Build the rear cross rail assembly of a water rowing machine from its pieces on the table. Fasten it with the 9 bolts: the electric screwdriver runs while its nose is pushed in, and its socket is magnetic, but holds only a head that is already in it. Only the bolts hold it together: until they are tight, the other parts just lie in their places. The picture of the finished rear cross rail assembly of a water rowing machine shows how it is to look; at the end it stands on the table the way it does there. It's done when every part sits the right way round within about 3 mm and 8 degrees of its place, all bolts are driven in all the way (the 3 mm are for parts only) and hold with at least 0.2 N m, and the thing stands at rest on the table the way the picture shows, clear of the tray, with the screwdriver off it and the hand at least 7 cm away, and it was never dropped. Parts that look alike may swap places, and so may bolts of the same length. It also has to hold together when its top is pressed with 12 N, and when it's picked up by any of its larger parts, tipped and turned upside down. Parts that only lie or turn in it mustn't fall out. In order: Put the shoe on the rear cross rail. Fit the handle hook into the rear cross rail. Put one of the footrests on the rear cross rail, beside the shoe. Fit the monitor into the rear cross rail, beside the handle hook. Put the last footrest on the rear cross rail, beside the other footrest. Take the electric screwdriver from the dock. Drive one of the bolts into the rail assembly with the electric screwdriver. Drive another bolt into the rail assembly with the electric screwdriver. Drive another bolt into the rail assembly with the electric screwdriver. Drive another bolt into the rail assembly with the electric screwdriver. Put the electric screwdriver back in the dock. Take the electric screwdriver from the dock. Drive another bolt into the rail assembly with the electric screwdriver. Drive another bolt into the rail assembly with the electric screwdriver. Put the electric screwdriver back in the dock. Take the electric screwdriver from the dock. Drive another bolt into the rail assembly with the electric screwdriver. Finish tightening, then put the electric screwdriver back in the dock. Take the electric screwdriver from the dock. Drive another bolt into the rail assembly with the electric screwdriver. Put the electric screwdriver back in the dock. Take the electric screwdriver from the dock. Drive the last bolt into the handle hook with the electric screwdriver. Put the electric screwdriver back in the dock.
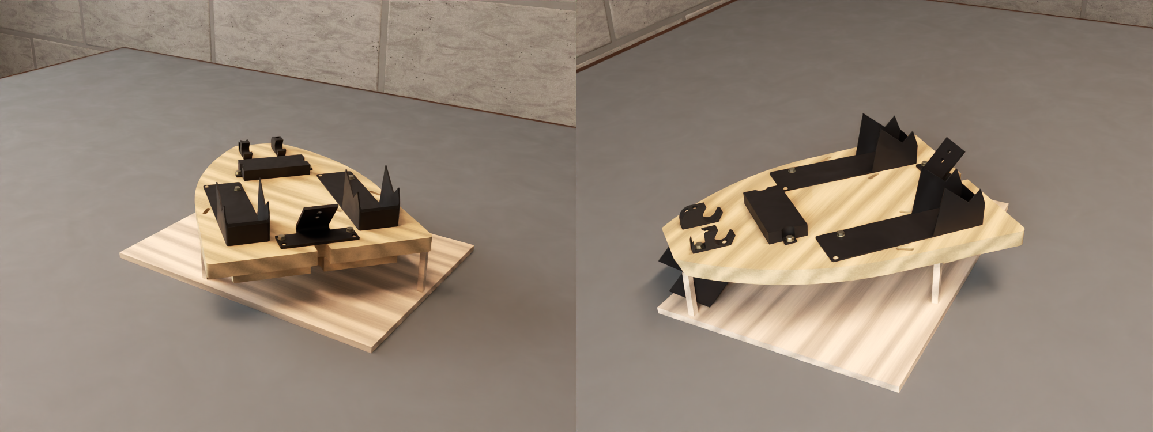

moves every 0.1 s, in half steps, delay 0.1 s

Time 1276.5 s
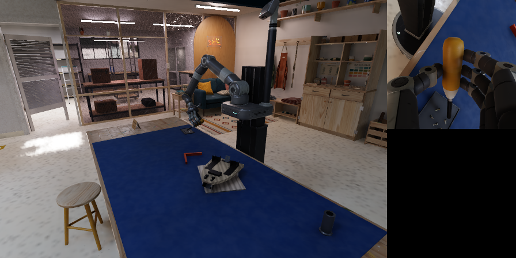C521 R504652704536575445448467421028t500474675i530526677m500525677r470525678e527520707

R498506501
hold
hold
hold
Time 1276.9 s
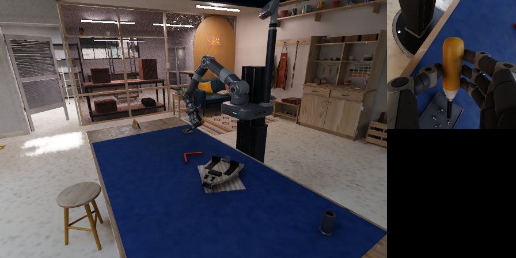C521 R504655704536575445448467421028t500474675i530526677m500525677r470525678e526522707

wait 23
Rt500522492
hold
hold
hold
hold
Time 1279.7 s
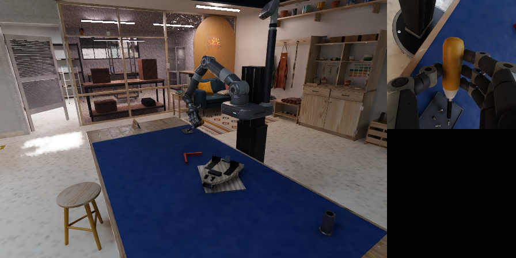C521 R504655704536575445448467421028t500474675i530526678m500525677r470525678e526522707

hold
hold
hold
hold
hold
hold
hold
hold
Rt500522491
hold
hold
hold
hold
hold
hold
hold
hold
hold
hold
hold
hold
hold
hold
hold
hold
hold
hold
hold
hold
hold
hold
hold
hold
hold
hold
Ri500488497
hold
hold
Ri500488496m500488496
hold
hold
hold
hold
hold
hold
hold
hold
hold
hold
hold
Rt500523491
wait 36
Rm500489497
hold
hold
hold
hold
hold
hold
hold
hold
hold
hold
hold
hold
hold
hold
hold
hold
hold
hold
hold
hold
hold
hold
Rt500523490
Ri500489497
hold
Ri500488497
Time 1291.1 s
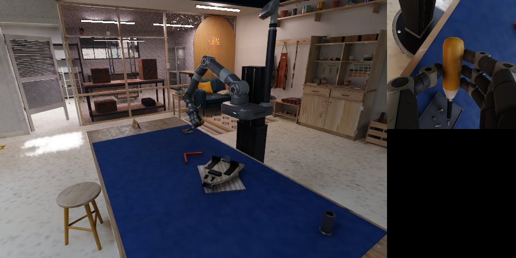C521 R504655704536575445448467421028t500474675i530526678m500526678r470525678e526522707

hold
Rm500488496
hold
hold
hold
hold
hold
hold
hold
hold
hold
hold
hold
Ri500487496
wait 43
Rt500522491
hold
hold
hold
hold
hold
hold
hold
hold
hold
hold
hold
hold
hold
R500500500
R494504502501500502500
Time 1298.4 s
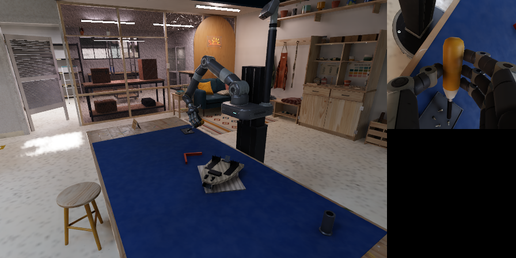C521 R504655704536575445448467421028t500474675i530526678m500526678r470525678e526522707

R491508505503500503500
R489510506
R491510505
R493506504
